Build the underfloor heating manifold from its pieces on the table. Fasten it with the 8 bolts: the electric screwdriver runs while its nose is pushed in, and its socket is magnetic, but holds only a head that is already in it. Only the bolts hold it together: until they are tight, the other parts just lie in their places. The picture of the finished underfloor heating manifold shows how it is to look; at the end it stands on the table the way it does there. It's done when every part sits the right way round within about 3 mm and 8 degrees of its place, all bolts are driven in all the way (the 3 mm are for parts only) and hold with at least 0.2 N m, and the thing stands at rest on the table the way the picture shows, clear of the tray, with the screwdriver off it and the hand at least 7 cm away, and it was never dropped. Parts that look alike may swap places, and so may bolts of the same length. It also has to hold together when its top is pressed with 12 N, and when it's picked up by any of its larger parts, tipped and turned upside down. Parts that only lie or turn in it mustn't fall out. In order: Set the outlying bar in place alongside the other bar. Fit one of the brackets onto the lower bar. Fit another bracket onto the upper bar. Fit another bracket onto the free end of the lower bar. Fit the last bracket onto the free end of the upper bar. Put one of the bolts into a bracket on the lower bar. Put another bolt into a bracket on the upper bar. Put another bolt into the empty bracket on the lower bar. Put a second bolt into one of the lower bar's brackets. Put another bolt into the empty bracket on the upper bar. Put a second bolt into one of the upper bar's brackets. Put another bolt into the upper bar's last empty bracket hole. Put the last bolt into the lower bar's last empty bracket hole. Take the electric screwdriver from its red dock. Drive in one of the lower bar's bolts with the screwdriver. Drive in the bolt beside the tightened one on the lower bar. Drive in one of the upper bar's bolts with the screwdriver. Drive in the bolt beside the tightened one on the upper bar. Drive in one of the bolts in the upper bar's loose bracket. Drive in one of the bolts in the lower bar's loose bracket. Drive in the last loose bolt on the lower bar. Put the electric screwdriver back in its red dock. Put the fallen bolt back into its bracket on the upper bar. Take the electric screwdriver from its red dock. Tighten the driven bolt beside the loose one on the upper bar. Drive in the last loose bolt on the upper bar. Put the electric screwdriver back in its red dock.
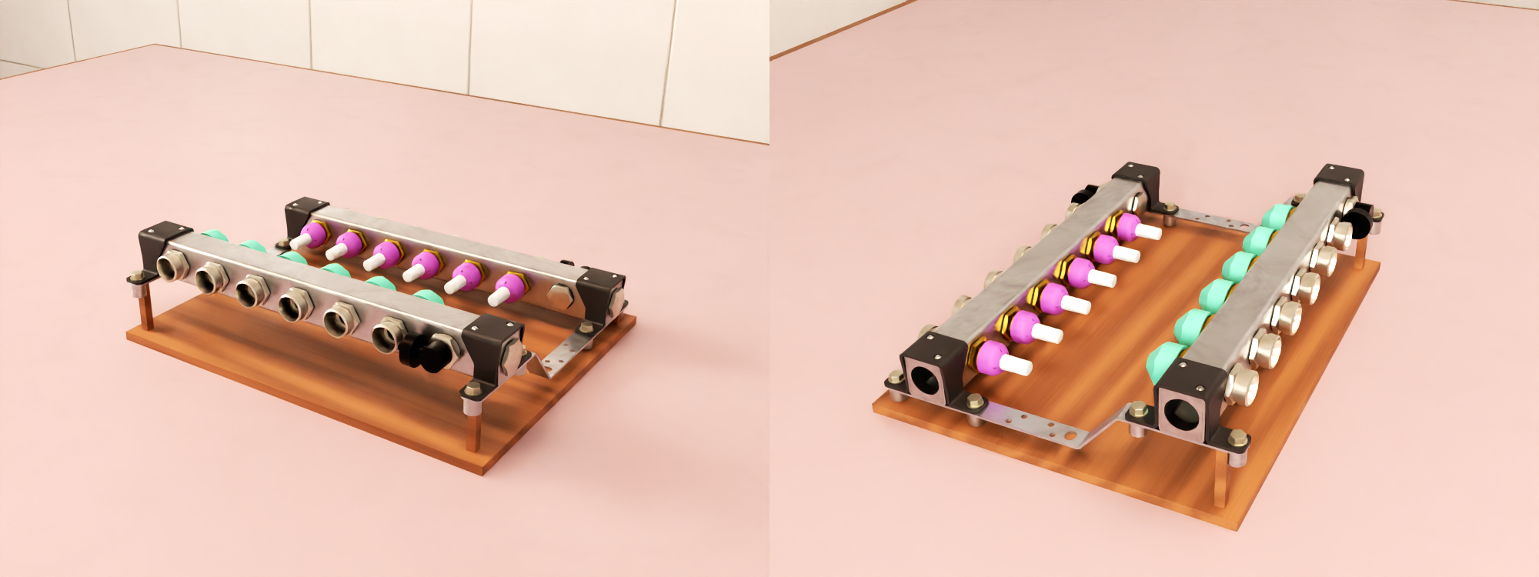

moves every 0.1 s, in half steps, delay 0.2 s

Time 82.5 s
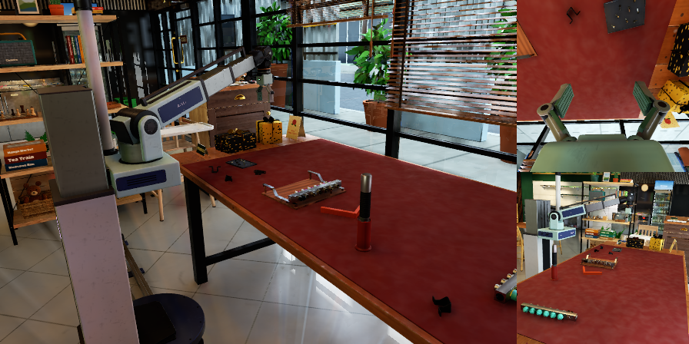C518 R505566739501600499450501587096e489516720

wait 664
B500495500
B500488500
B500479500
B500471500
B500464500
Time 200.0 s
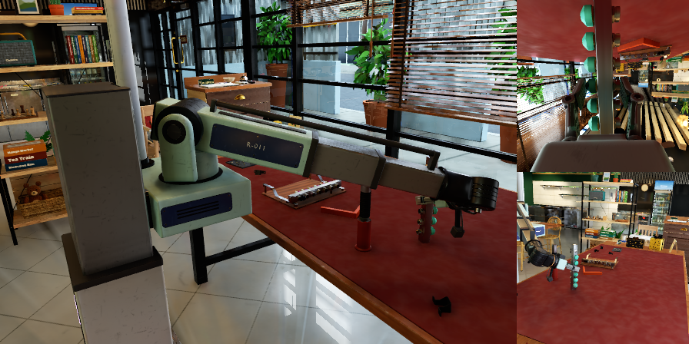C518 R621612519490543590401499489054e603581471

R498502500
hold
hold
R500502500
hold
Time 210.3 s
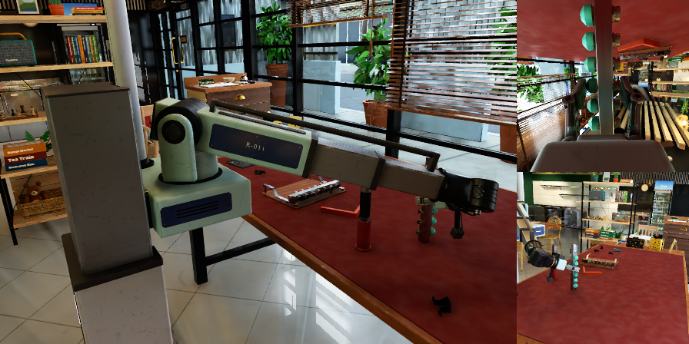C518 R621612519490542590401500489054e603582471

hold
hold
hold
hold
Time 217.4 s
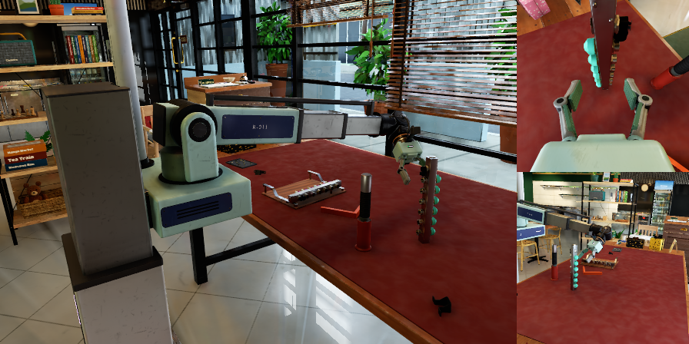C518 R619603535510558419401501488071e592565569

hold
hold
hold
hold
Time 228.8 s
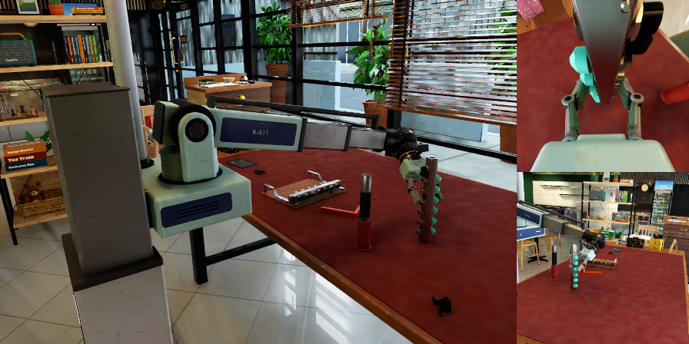C518 R620612522510557419401500488054e593574557

R471442540504502494500
R455448565509502491500
R437460588515506485500
R424476601524508480500
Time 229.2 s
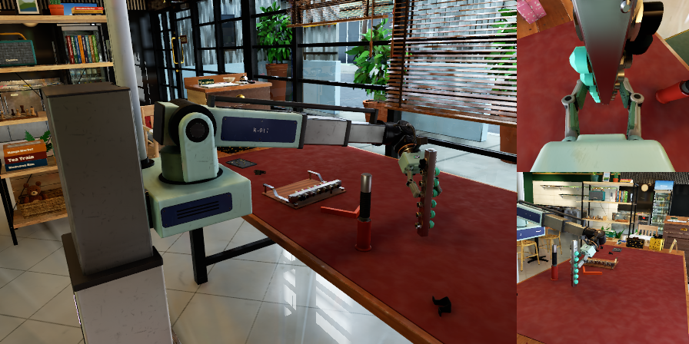C518 R619605524511558419401501488054e591568558

R420488606530510476500
R418496606536512475500
R420502606538514473500
R422504607540516473500
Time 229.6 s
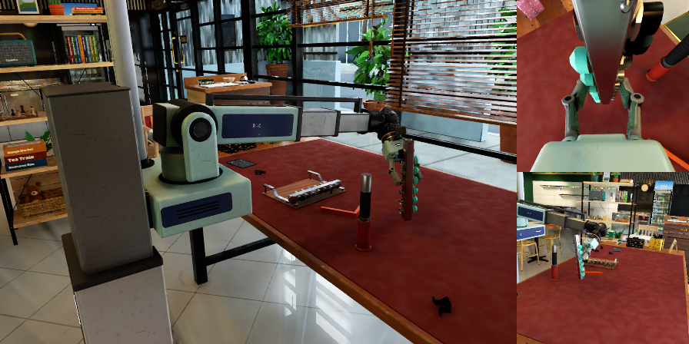C518 R608601539514566426401512492054e579560567

R420506606540516475500
R422508607540518475500
R420508604542518477500
R422510603542518477500
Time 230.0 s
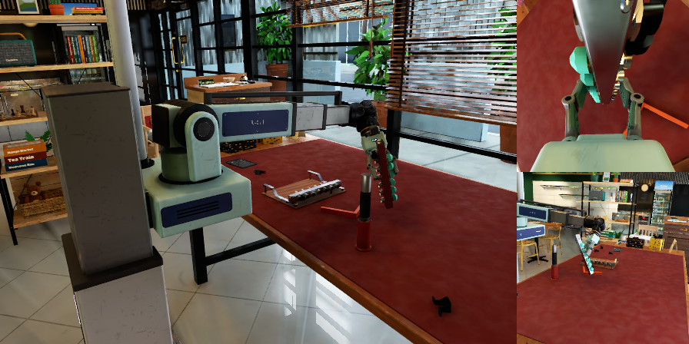C518 R594602558521579442404529506054e561554575

R420510602544518479500
R420510602544520479500
R420508602544520481500
R420508602543520483500
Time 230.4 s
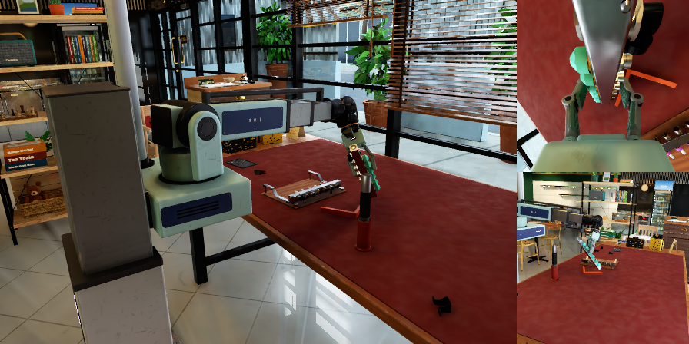C518 R584604572526586457409537520054e551552579

R420510602543520483500
R420510604545520485500
R420512604545520485500
R420512604545520487500
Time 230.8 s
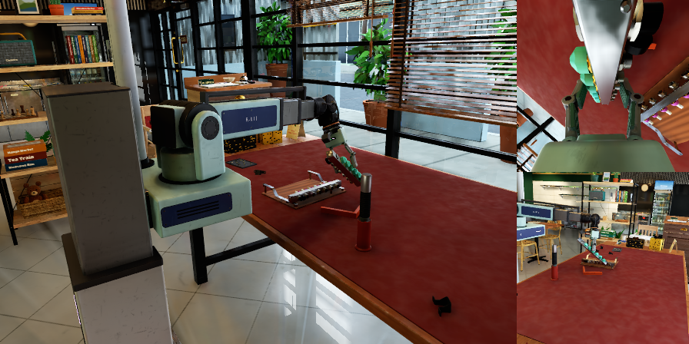C518 R571605588532592475416539538054e537551583

R420512602547520489500
R420512602547520489500
R420514602547520491500
R420516602547520491500
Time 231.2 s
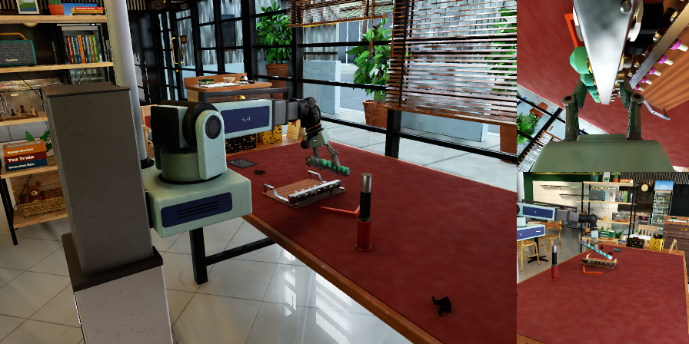C518 R559608604537593494425534556054e523553587

R420518602547520493500
R420520602548518496500
R420526602544516497500
R420532600540514499500
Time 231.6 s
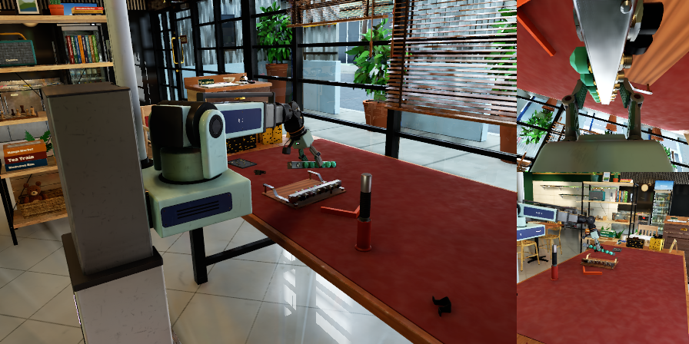C518 R546611621543590513433521571054e510557591

R429538591532510498500
R440544576522508500500
R458546557514504499500
R471546536508502501500
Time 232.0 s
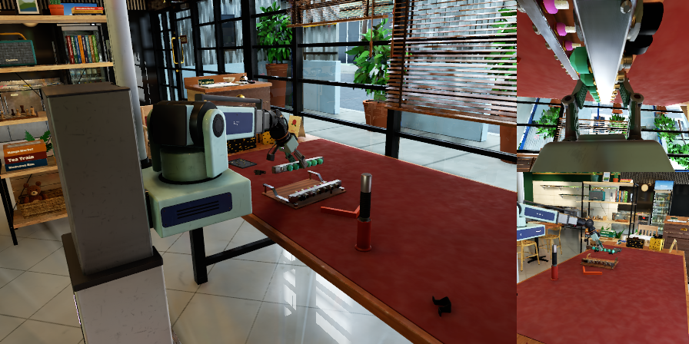C518 R534616637546584529440505580054e499564596

R485542519
R491536507
R496524502
hold
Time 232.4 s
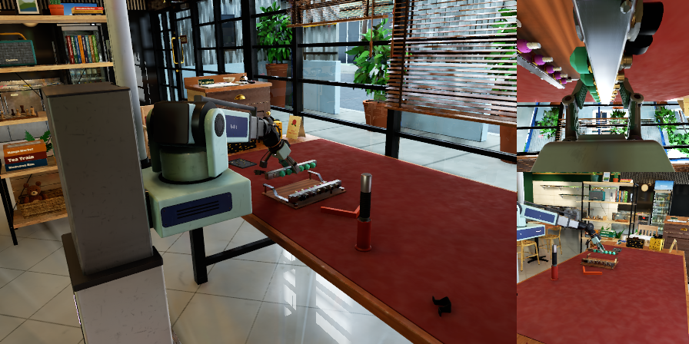C518 R528624644546582533441500581054e494571601

hold
R498498500
hold
hold
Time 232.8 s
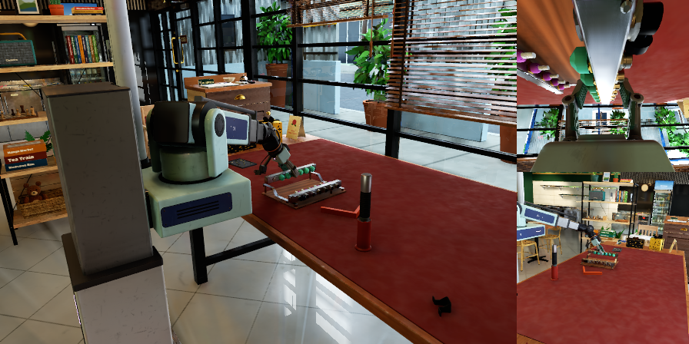C518 R528627644546582533441500581054e494574602

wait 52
R500502498
R502508496
R502510496
R500506498
hold
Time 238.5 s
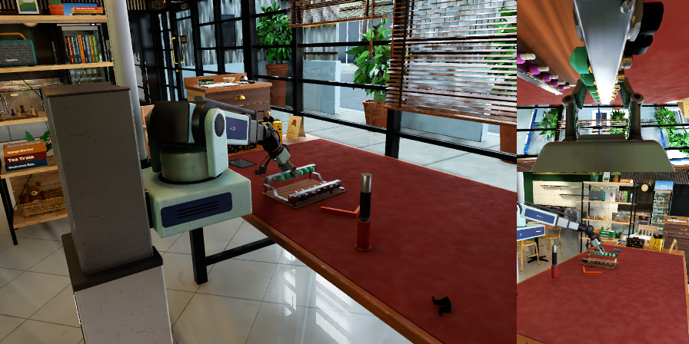C518 R528628644546582533441500581054e494575602

R498500500
hold
R500500498
R500500498
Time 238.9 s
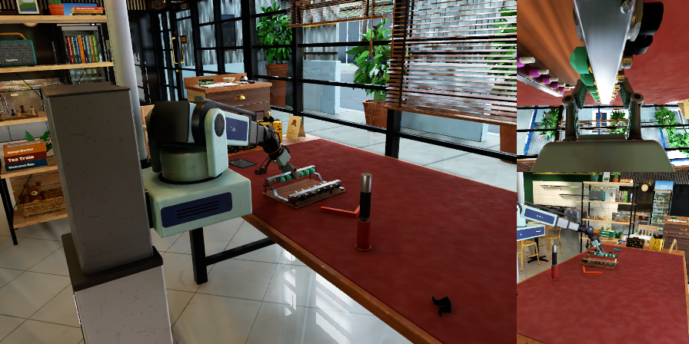C518 R528630644546582533441500581054e494576602

hold
hold
hold
hold
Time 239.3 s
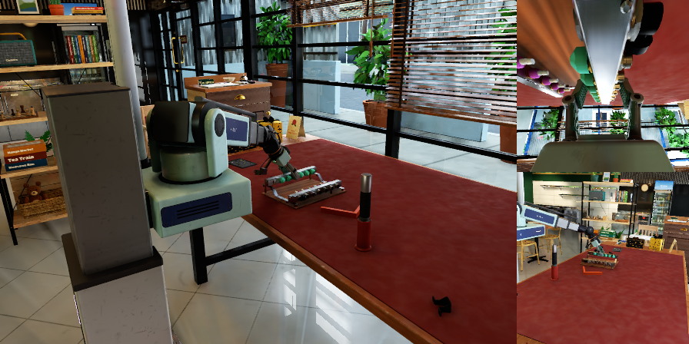C518 R528630644546582533441500581054e494576601

hold
hold
hold
hold
hold
hold
hold
hold
hold
hold
hold
hold
hold
hold
hold
hold
hold
hold
hold
hold
hold
hold
hold
hold
hold
hold
hold
hold
hold
hold
hold
hold
hold
hold
hold
hold
hold
hold
hold
hold
R498496500
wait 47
R500500500500500500514
R500500500500500500512
hold
hold
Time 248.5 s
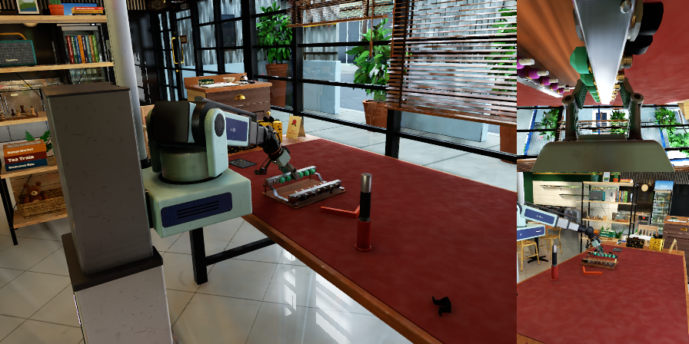C518 R528630644546582533441500581055e494576602

hold
hold
hold
hold
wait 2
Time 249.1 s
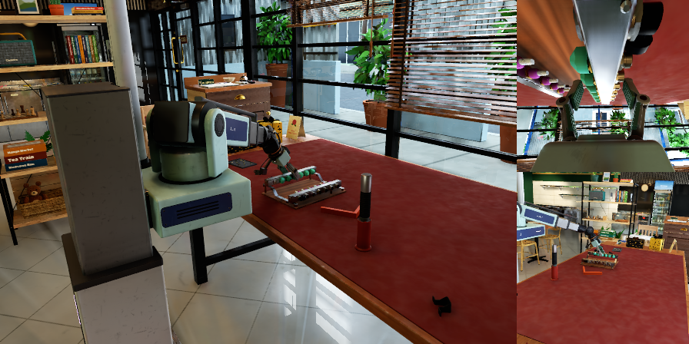C518 R528630644546582533441500581067e494576602

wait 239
R498498500
R496486498
R492470495
R486452493
R478440494500500500476
R460440503500504498500
R439446518500508498500
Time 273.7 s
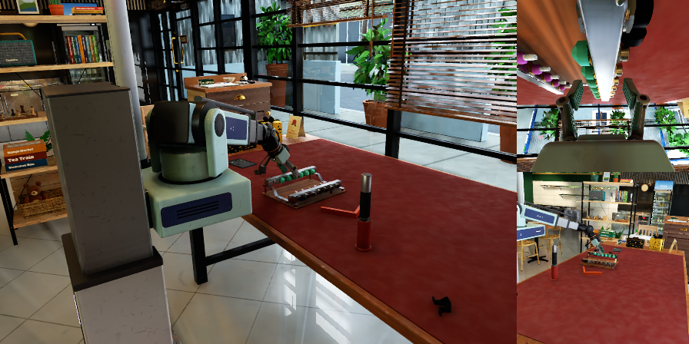C518 R527627644546582533441500581067e493573601

R411462538500516496500
R392476552500522494500
R379490563501526492500
R373500567503528490500
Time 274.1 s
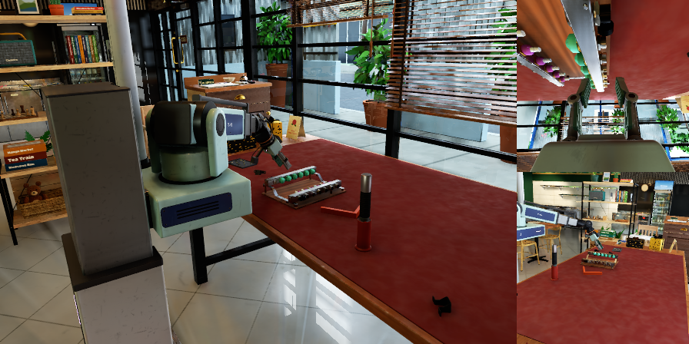C518 R519618646548582532444501583043e485566603

R371506569503530490500
R371512569503530488500
R370516571503528488500
R372522571503528488500
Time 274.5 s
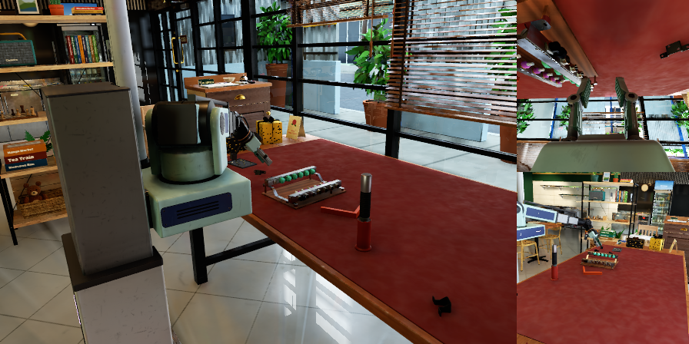C518 R497617657557579524459502591043e461568620

R374526571505528488500
R377530569505528488500
R381538563505524488500
R391544558505522488500
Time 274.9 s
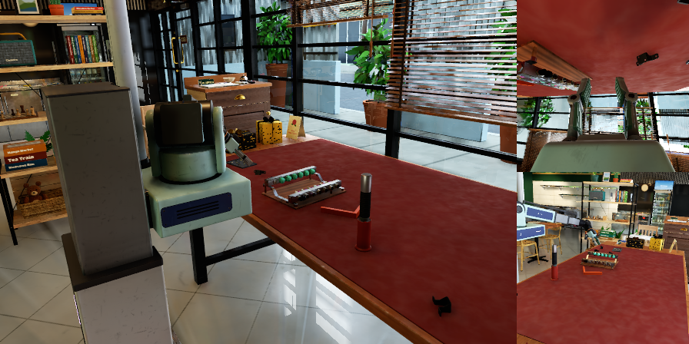C518 R479620667564575517472502596043e445572632

R414552546505516490500
R437554535
R462552523502506498500
R479544512
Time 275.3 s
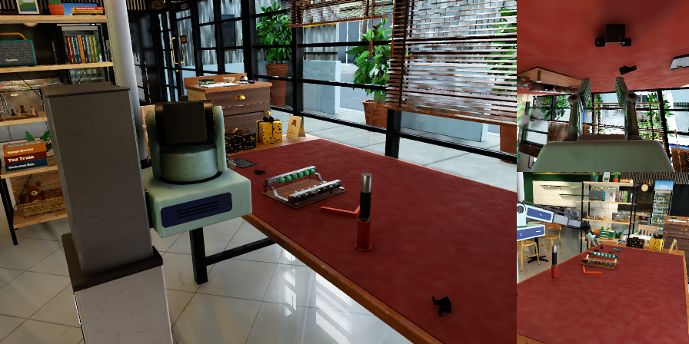C518 R460628677571570510485501599043e424583647

R492532505500502500500
hold
hold
hold
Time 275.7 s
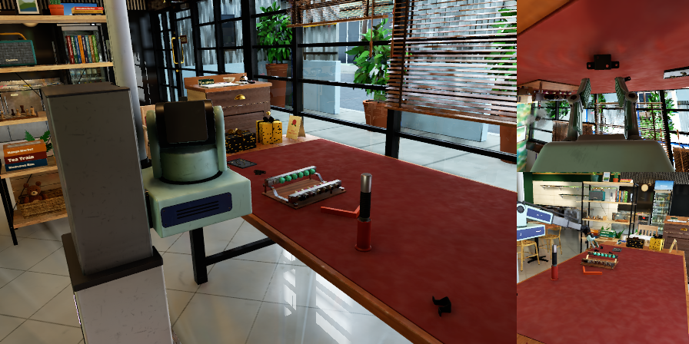C518 R456634680572569509487500599043e421588650

hold
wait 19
R500506500
R502512500
R502522500
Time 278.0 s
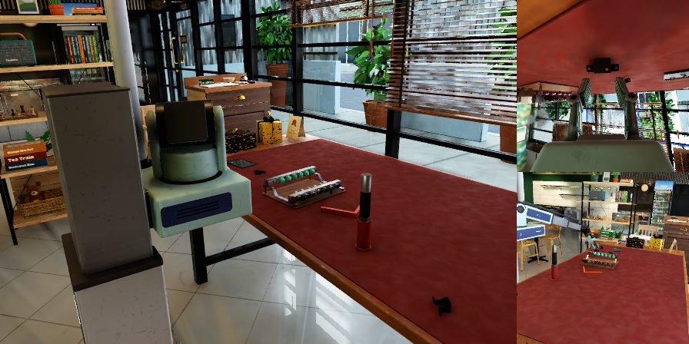C518 R456635680572569509487500599043e421588650

R502526500
R500528500
R500524500
R500518500
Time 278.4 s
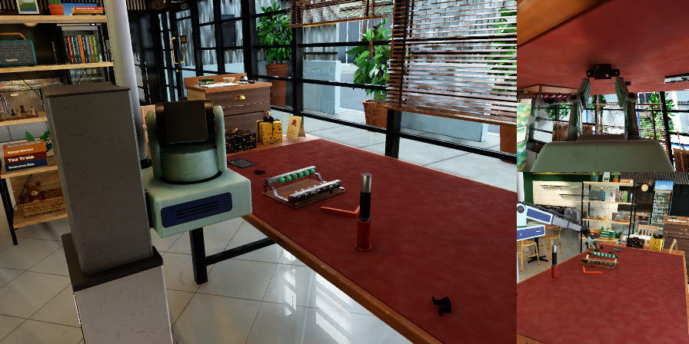C518 R457638680572569509487500599043e422591650

R500512500
R500508500
hold
R500502500500500500460
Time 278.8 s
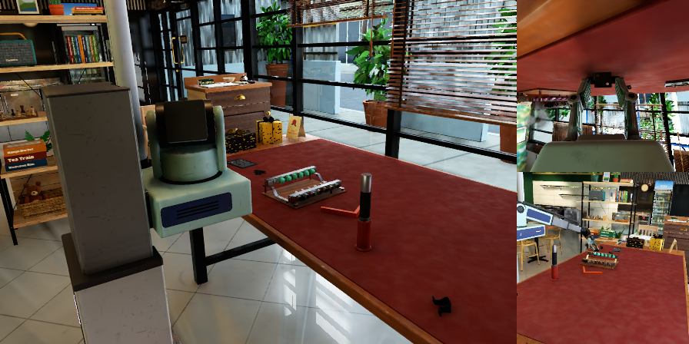C518 R457641680572569509487500599043e421594650

R500500500500500500460
R500500500500500500460
hold
hold
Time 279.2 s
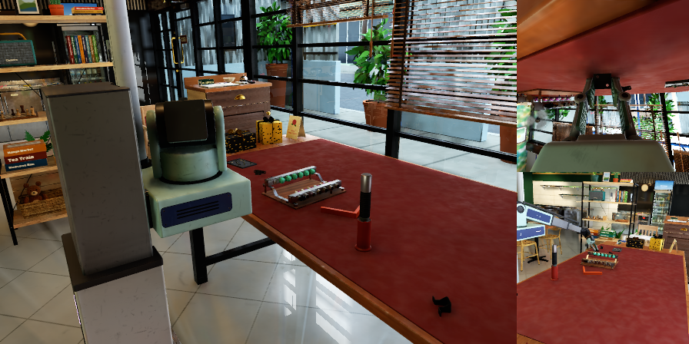C518 R457641680572569509487500599027e421594650

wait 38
R500496500
R500482500
R502466498
R504448498
R512432495498500504500
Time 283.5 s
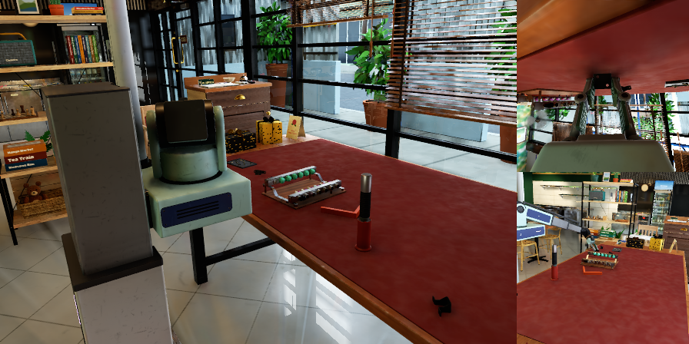C518 R457640680572569509487500599027e422592650

R531420488496500506500
R554412480493498512500
R576414472489494519500
R595420465486492527500
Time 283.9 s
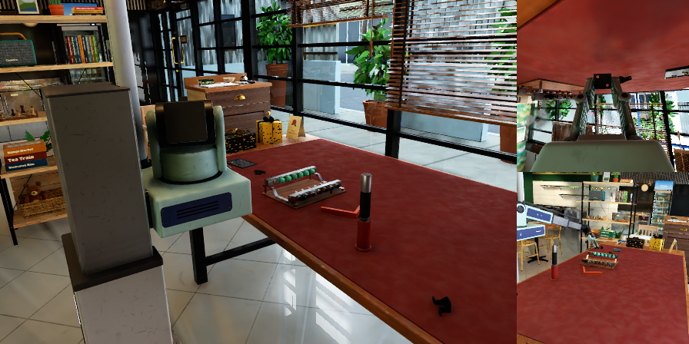C518 R458631679571570509487501599027e424584649

R609432460482490531500
R618442457482490533500
R622454457481490535500
R626464455481490537500
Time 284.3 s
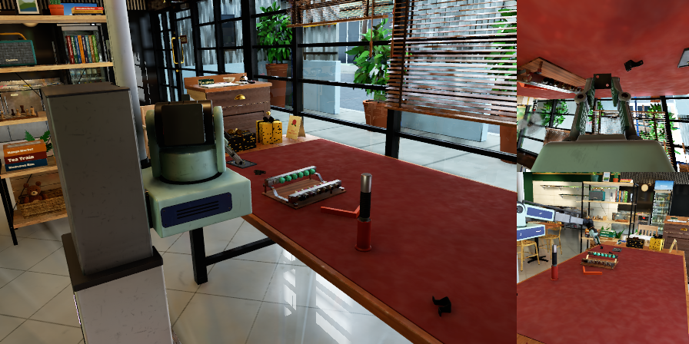C518 R472618674561579505483506598027e440569645

R628472455481488537500
R632478456481488537500
R632484454483488537500
R632490454483488537500
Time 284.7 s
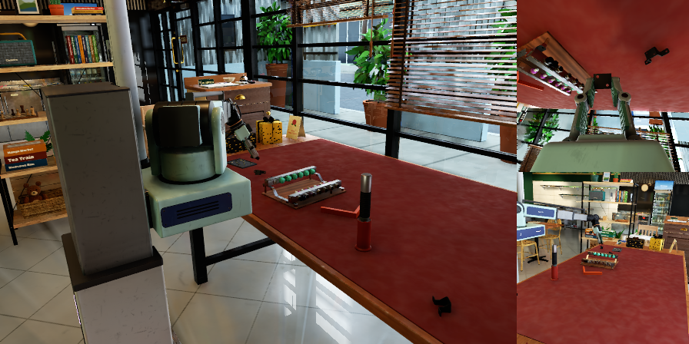C518 R492612667544590499476513596027e465558641

R632494454485486539500
R632498454485486539500
R634500454487486539500
R634502454487486539500
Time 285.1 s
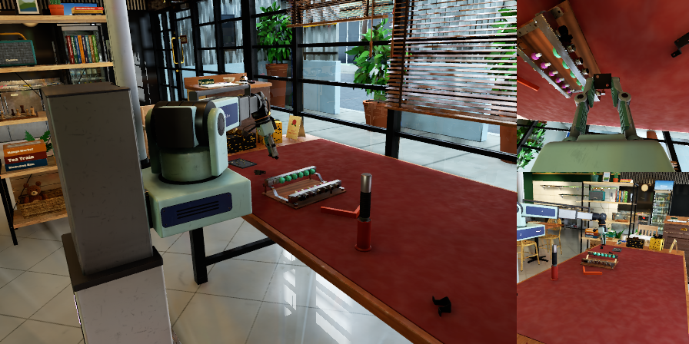C518 R513610659525596493466516593027e493553638

R632504452487486539500
R632506452487486539500
R632510452489488539500
R634512450491488539500
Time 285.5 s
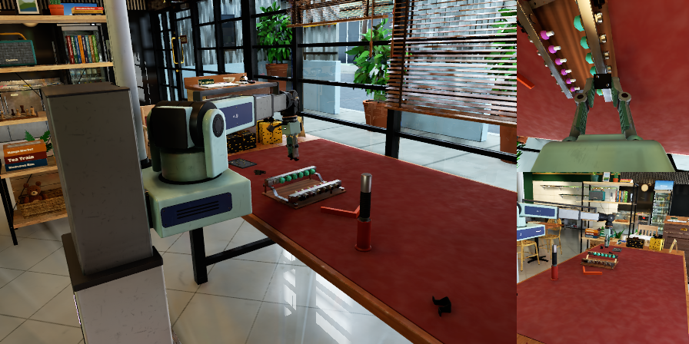C518 R534610652505599486456514589027e521552636

R632516450491488539500
R628522451491488537500
R620530455494488534500
R607538460494490528500
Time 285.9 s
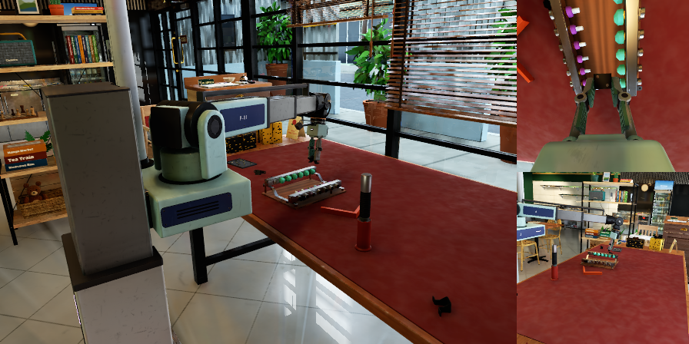C518 R555612644485597480448509585027e550555633

R585546468497494520500
R560552478497496514500
R537552487
R523548494500498504500
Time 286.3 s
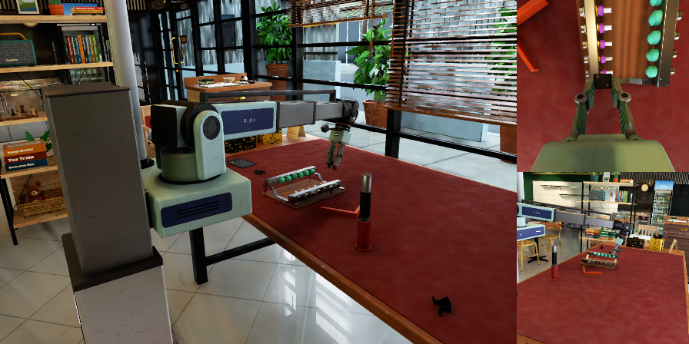C518 R572617637470592476442503582027e574562631

R510540497
R504532498
hold
hold
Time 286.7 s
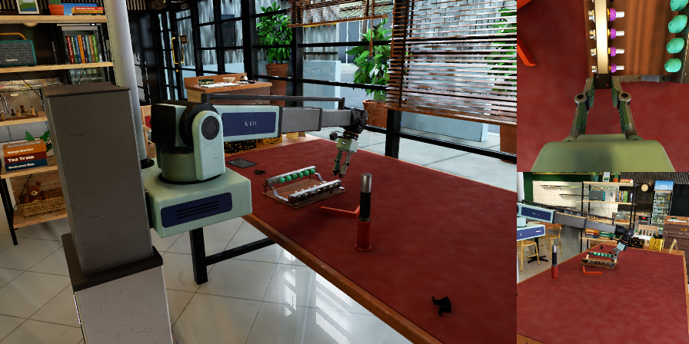C518 R577625636467591475441501581027e580570631

hold
hold
hold
hold
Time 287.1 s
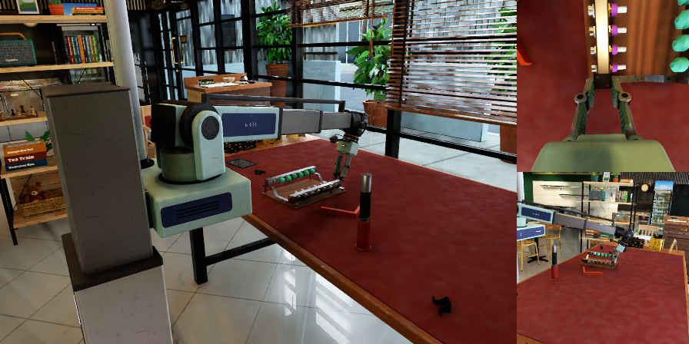C518 R577627636467591475441501581027e580572630

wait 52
R500502500
R500504502
R500506502
R500508502
R500510500
R500514500
R500518500
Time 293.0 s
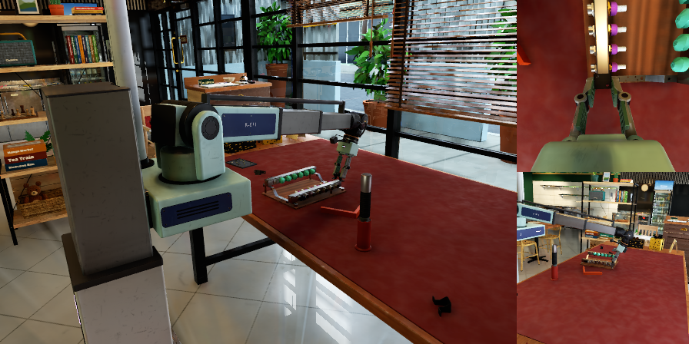C518 R577628636467591475441501581027e580572631

R500522500
R500524500
R500522500
R500518500
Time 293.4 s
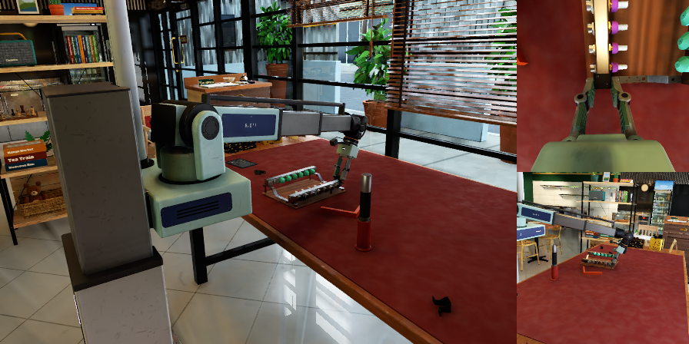C518 R577631636467591475441501581027e580575631

R500514500
R500512500
hold
R500506500
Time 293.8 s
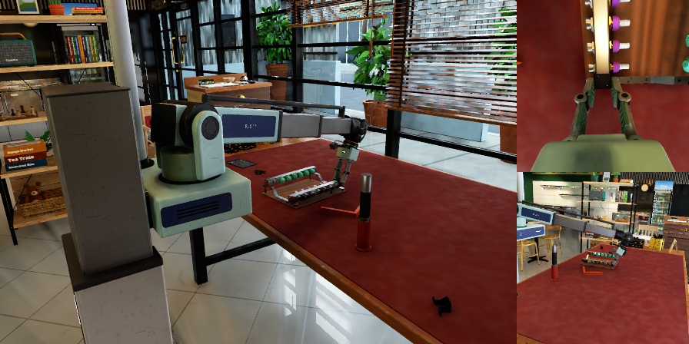C518 R577634636467591475441501581027e580578631

R500504500
R500504500
R500504500
R500504500
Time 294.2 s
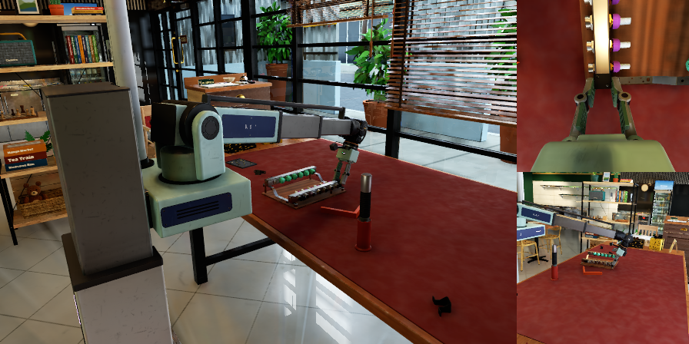C518 R577635636467591475441501581027e580579631

R500504500
hold
hold
hold
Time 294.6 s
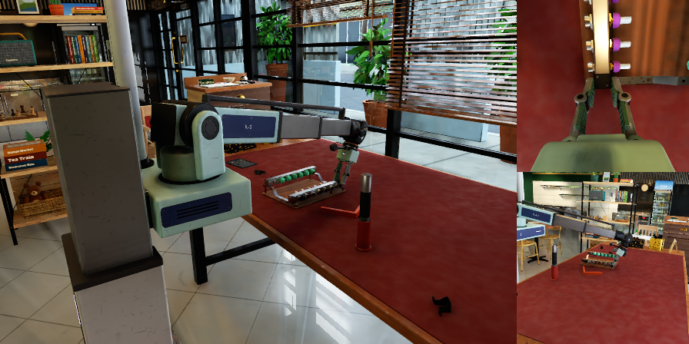C518 R577636636467591475441501581027e580579631

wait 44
R500502500500500500514
R500502500500500500510
hold
hold
hold
hold
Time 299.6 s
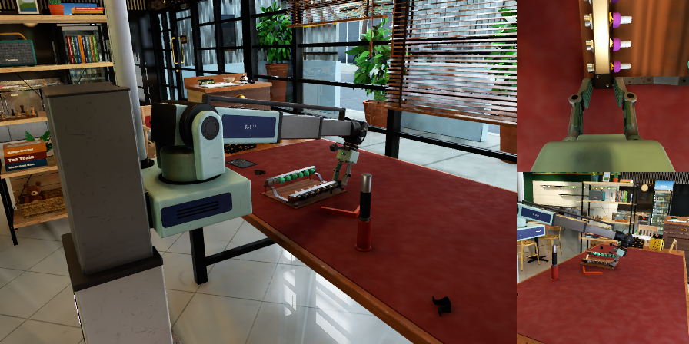C518 R577636636467591475441500581037e581579631

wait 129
R502490500
R504476502
R506458502
R506446502
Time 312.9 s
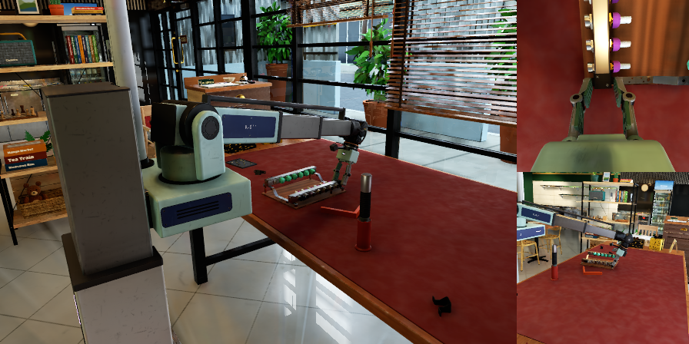C518 R578635636467591475441501581037e581579631

R502442500
R496446498
R494462496
hold
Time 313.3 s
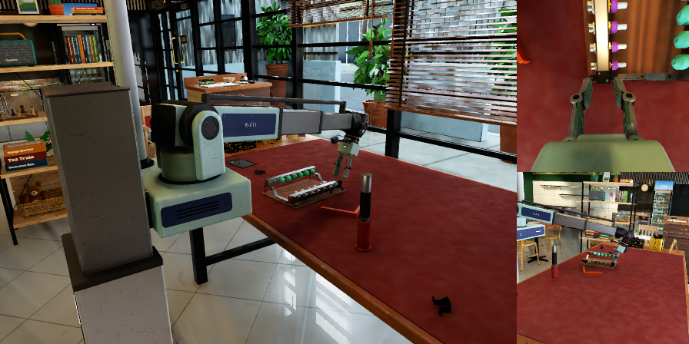C518 R578627636467591475441501581037e581573631

R498490500
hold
hold
R500500500
